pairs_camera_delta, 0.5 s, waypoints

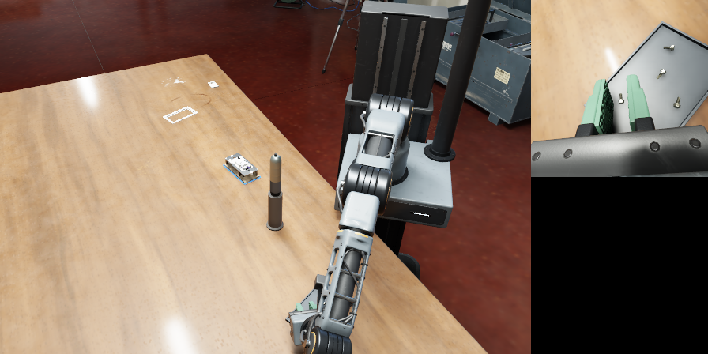R 91 304 1090, -13 -10 99, 99 -9 12, 19. Base. Camera 934, 0 -79 -61

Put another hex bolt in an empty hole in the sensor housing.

position x=+0 y=-1 z=+0 rotation rx=+0.0 ry=+0.1 rz=+0.1 grip=-5 | base forward=+0 left=+0 turn_left=+0.0
